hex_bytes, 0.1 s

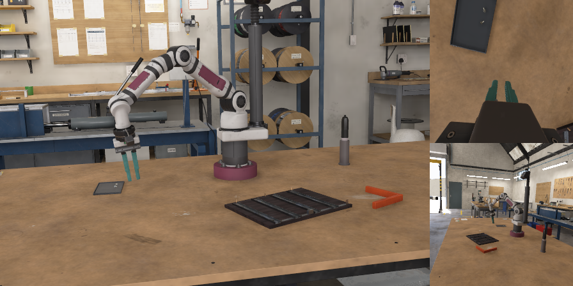R -283 371 1468, 9 98 18, 96 -13 25, 16. Camera 447, -1 18 98, 100 3 0

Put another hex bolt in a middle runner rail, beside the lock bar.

8B477F8368007F3925CC3
